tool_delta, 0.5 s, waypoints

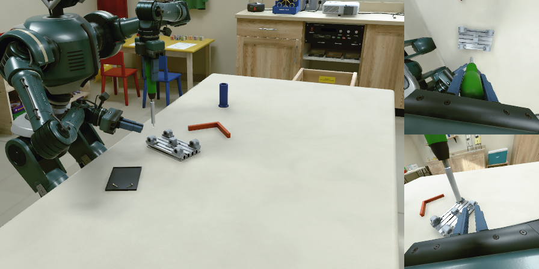R -221 565 1378, 96 28 -7, -7 -4 -100, 15. L -172 390 1403, -1 100 0, 62 1 -78, 36. Base. Camera 682, 0 39 92, 100 1 0

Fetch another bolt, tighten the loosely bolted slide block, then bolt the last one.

R500504501498497500500 L500500499500500500490
